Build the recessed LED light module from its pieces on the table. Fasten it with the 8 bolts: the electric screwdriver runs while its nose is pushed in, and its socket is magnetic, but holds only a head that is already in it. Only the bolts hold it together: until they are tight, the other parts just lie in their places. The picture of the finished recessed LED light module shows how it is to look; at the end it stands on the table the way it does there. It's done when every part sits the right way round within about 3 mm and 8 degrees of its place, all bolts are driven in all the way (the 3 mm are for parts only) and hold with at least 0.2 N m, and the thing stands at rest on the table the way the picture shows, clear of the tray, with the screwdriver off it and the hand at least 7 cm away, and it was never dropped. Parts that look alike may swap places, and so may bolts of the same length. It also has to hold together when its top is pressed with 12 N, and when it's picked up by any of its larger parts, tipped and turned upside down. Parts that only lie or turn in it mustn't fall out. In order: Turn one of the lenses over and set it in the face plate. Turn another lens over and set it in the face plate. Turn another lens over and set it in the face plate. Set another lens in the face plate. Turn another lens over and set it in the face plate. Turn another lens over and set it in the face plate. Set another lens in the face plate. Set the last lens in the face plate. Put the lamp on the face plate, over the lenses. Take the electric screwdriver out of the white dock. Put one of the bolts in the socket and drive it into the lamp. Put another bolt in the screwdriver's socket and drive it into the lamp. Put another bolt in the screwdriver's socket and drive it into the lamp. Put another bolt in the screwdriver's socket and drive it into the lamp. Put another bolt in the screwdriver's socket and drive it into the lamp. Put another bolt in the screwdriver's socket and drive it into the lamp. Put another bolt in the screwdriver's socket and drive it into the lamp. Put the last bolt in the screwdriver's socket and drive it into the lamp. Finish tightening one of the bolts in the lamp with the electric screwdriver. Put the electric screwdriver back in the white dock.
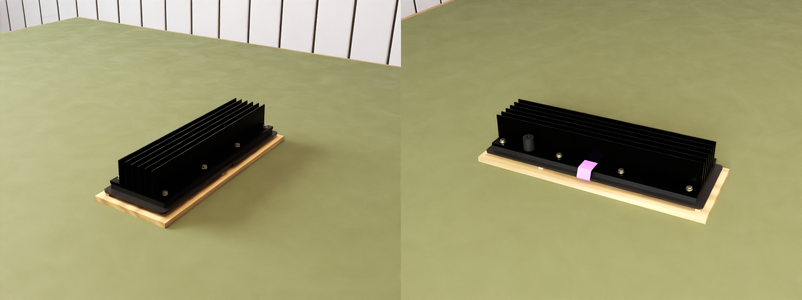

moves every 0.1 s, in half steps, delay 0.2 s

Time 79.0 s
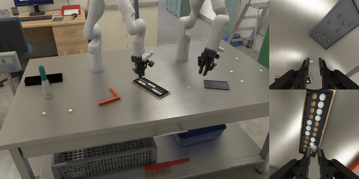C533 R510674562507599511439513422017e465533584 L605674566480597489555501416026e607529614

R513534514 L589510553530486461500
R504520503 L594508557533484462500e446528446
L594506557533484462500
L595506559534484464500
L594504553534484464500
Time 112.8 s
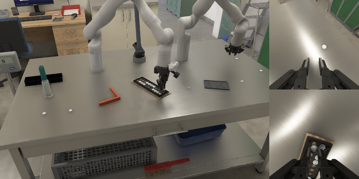C533 R539684539500600501447500415017e487554571 L681678644519579559595500469026e615553585

L549526539514490496500
L526526521507496497500
L509522505502500499500
hold
L500502500
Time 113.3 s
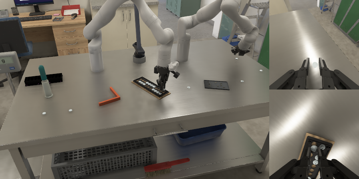C533 R539684539499600501447500415017e487554571 L694684655514570570598500480026e631572577

hold
hold
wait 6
R500502500500498500500
R500504500500496500500
R500508500500494500500
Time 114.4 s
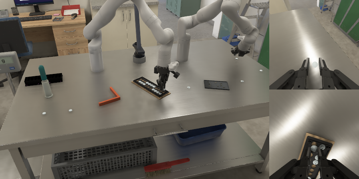C533 R539684539499600501447500415017e487554571 L694685655514570570598500479026e631573576

R500512500500492500500
R500514500
R500512500
hold
R500502500
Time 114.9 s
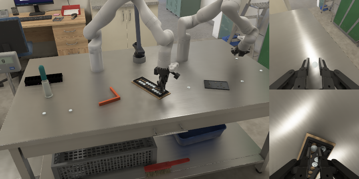C533 R539686539499600501451500413017e487555570 L694685655514570570598500479026e631573576

hold
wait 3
R501500497
hold
hold
hold
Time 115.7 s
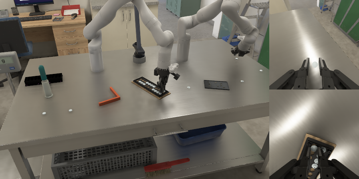C533 R539687539499600501451500413017e487556569 L694685655514570570598500479026e631573576

hold
hold
R500498500500498500514
R500498500500498500503
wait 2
R499506503
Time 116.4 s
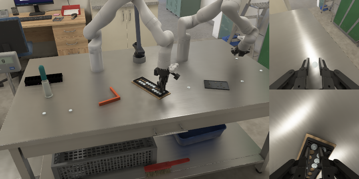C533 R539686539500600500452500412024e487555569 L694685655514570570598500479026e631573576

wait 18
R500498500
R500496500
R498492501
R496492502500500500496
hold
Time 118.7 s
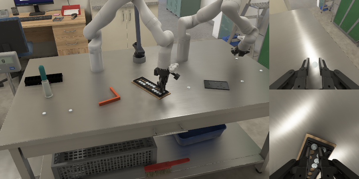C533 R539686539499600501452500412021e487555570 L694685655514570570598500479026e631573576

R496500502
R498504501
R500506500
R500510500
R500510500
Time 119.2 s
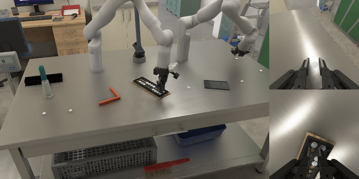C533 R538686539499600501452500412017e487555570 L694685655514570570598500479026e631573576

R500508500
R500506500
R499504498
hold
hold
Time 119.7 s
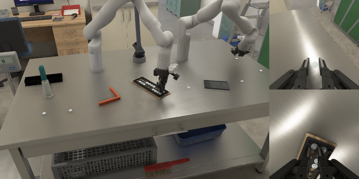C533 R538688539499600501452500412016e487556569 L694685655514570570598500479026e631573576

R498498496
R499490498
R501480497500502500505
R505474497
R506480499
R503490501
hold
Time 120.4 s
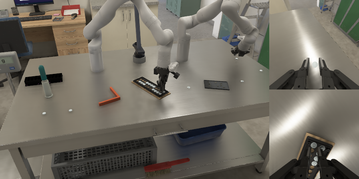C533 R539684539500600501451500413022e486554570 L694685655514570570598500479026e631573576

hold
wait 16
R500500500500500500495
R498502501
R498504501
R496508502
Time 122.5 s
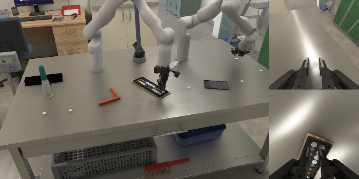C533 R539683539499600501451500413021e486554570 L694685655514570570598500479026e631573576

R496512502
R495512503
R496508502
R500506500
R500506500
